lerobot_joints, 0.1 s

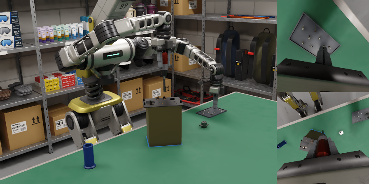R joints 118 -7 -87 78 -63 95 -88, 342 118 1086, 0 0 -100, 9 100 0, 33. L joints 50 83 -68 93 -96 72 -145, 369 485 789, 0 0 -100, -42 91 0, 2. Torso joints 367. Base. Camera 1397 -947 1420, -73 62 -30, 66 75 -4
{"right_j1.pos": 118.1, "right_j2.pos": -7.0, "right_j3.pos": -86.7, "right_j4.pos": 77.6, "right_j5.pos": -62.5, "right_j6.pos": 95.3, "right_j7.pos": -88.0, "right_grip.pos": 30, "left_j1.pos": 49.7, "left_j2.pos": 82.7, "left_j3.pos": -68.4, "left_j4.pos": 93.0, "left_j5.pos": -95.9, "left_j6.pos": 72.0, "left_j7.pos": -144.6, "left_grip.pos": 2, "t1.pos": 366.6, "forward.pos": 0.0, "left.pos": 0.0, "turn_left.pos": 0.0}

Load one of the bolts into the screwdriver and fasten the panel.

{"right_j1.pos": 118.2, "right_j2.pos": -7.0, "right_j3.pos": -86.6, "right_j4.pos": 77.6, "right_j5.pos": -62.4, "right_j6.pos": 95.4, "right_j7.pos": -88.0, "right_grip.pos": 21, "left_j1.pos": 49.8, "left_j2.pos": 82.8, "left_j3.pos": -68.3, "left_j4.pos": 93.5, "left_j5.pos": -96.0, "left_j6.pos": 72.3, "left_j7.pos": -144.2, "left_grip.pos": 0, "t1.pos": 366.7, "forward.pos": -0.1, "left.pos": 0.0, "turn_left.pos": 0.0}
